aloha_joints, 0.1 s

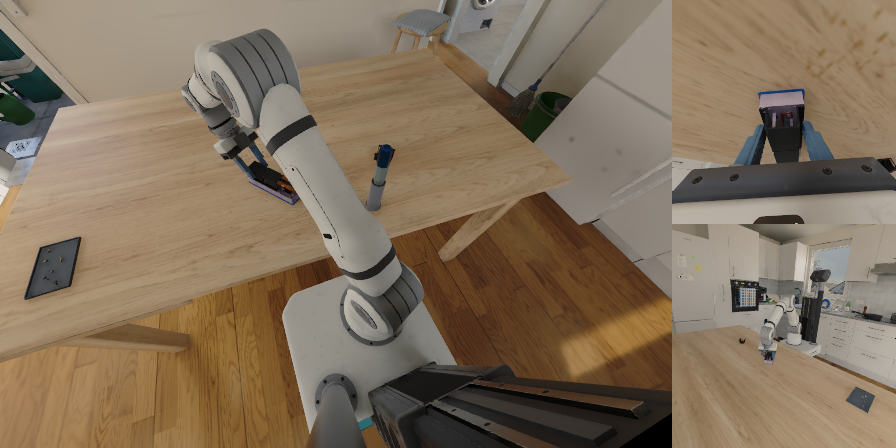R joints -22 42 80 -7 87 -14, 553 175 809, -39 -29 -87, 62 -79 -1, 48. Torso joints 323. Base. Camera -13 126 1338, 48 -18 -86, -35 -94 0
[-0.392, 0.726, 1.400, -0.119, 1.517, -0.238, 0.44, 0.323, 0.000, 0.000, 0.000]

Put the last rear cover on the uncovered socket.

[-0.392, 0.716, 1.397, -0.119, 1.531, -0.240, 0.44, 0.323, 0.000, 0.000, 0.000]
